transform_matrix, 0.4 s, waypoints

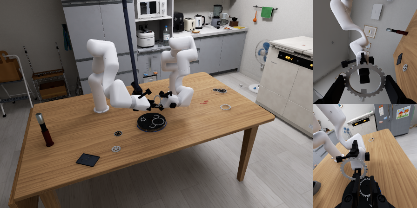R 498 -50 225, -24 88 -42, 94 10 -31, 22. L 447 21 201, 20 -91 36, -19 -40 -90, 82. Camera 1560 -420 902, -80 30 -52, 37 93 -3
right matrix: 0.228 0.945 -0.235 0.498 0.472 0.104 0.875 -0.050 0.851 -0.311 -0.422 0.225; gripper: 0.022
left matrix: -0.960 -0.189 0.205 0.447 -0.115 -0.401 -0.909 0.021 0.254 -0.896 0.364 0.201; gripper: 0.082

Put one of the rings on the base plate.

right matrix: 0.228 0.945 -0.236 0.498 0.472 0.105 0.876 -0.049 0.852 -0.311 -0.422 0.225
left matrix: -0.928 -0.286 0.239 0.449 -0.079 -0.476 -0.876 0.009 0.364 -0.831 0.420 0.205; gripper: 0.075
